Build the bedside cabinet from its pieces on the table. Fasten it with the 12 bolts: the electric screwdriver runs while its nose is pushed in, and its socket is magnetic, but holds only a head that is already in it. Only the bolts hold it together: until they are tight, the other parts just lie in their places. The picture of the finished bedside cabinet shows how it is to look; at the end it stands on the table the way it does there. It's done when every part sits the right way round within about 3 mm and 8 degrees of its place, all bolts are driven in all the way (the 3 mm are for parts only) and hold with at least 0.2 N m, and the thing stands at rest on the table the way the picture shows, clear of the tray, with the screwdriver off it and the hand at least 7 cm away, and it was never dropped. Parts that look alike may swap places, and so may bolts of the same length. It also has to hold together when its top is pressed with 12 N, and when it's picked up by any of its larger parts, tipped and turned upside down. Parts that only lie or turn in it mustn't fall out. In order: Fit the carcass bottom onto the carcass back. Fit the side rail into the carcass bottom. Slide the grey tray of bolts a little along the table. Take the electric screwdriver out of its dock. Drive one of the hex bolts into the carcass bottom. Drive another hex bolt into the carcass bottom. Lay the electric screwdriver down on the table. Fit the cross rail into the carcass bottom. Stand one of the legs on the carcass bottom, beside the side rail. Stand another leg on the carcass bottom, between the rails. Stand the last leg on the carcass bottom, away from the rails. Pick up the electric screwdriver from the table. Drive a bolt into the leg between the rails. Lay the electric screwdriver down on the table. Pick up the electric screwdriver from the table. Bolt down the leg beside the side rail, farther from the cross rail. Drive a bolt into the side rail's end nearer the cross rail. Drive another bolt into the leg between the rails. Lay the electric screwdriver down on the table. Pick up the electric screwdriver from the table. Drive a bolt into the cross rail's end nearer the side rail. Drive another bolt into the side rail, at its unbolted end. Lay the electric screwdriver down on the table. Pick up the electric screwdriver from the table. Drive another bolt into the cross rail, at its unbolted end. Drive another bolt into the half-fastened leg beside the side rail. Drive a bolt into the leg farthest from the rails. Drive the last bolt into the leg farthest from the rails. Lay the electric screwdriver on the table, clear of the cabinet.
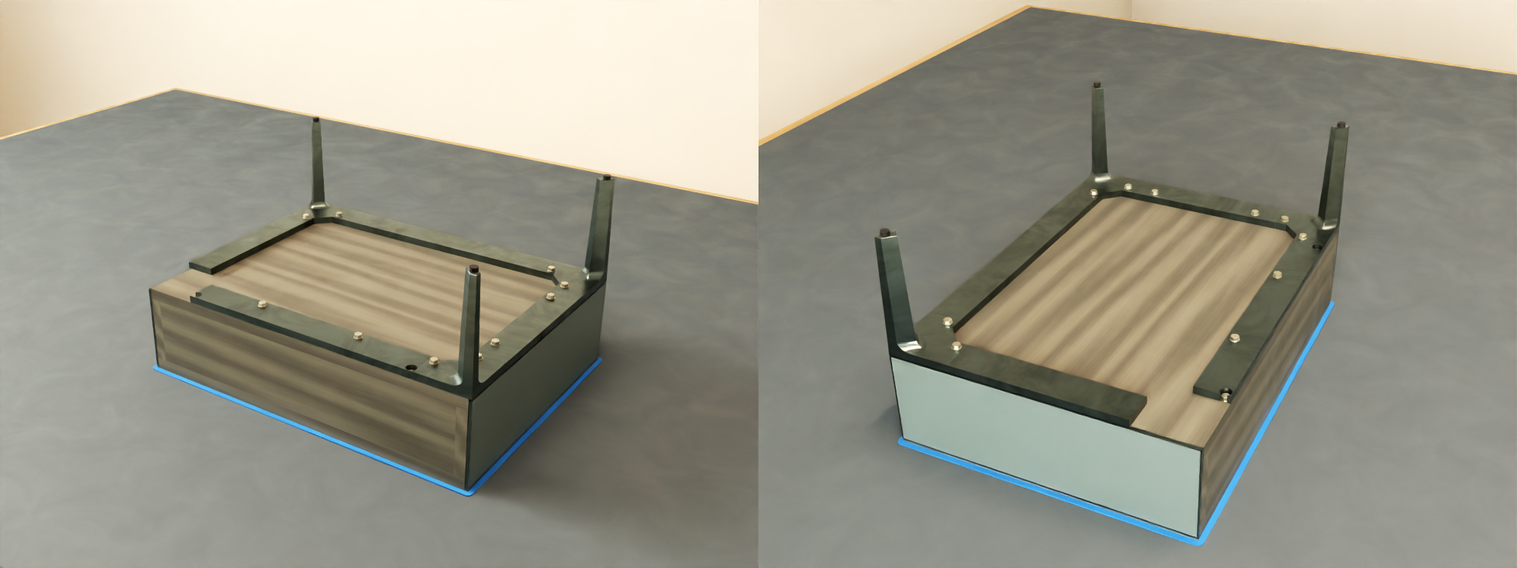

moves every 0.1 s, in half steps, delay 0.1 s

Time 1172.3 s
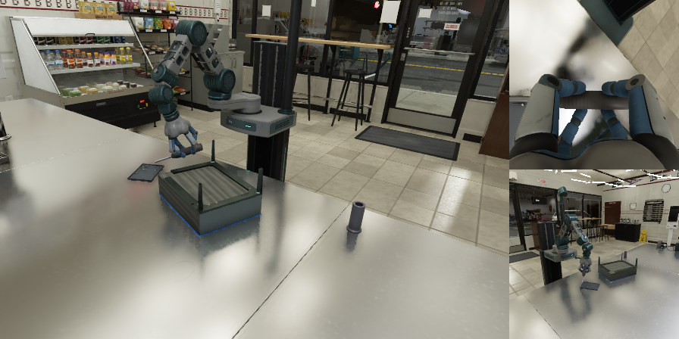C525 R437631580533592520576487436044t500468655i531500654m500531654r469500654e439517608

R439492503502496490500t501512495i469506483m510472485r520506490
R448498503500496491500t501512496i469506483m510472486r520506491
R479506499500500496500t501512496i469506483m510472486r520506491
R504504485500510500500t501512495i469506483m510472485r520506490
R505502470501520502500t501512495i469506483m510472485r520506490
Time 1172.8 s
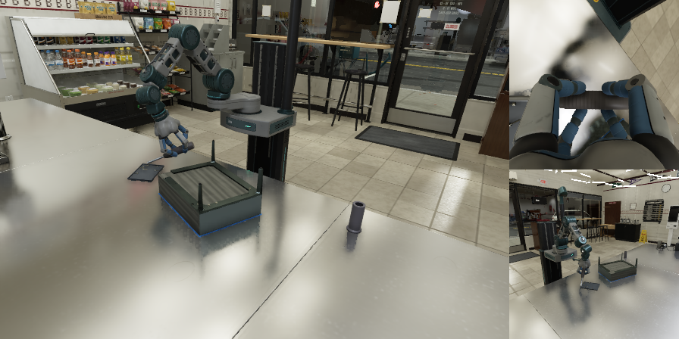C525 R429631581538590521576482438044t500468655i531500654m500531654r469500654e432521608

R501504466500524500500t501512495i469506483m510472485r520506490
R498504465500522500500t501512496i469506483m510472486r520506491
R499502476498514501500t501512496i469506483m510472486r520506491
R500500487498506501500t501512496i469506483m510472486r520506491
R502500495t501512495i469506483m510472485r520506490
